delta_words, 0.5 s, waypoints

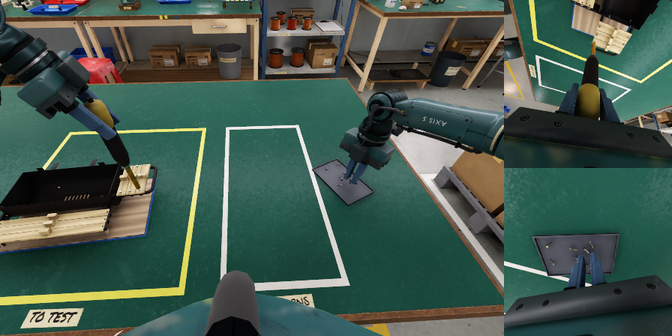R 269 482 447, -10 99 -8, 64 0 -77, 11. L -263 263 373, 43 90 9, -22 1 98, 35. Base. Camera 513, 0 71 71, 100 0 0

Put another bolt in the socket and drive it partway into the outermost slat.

R right 0 L down 3 close 35 B500500500
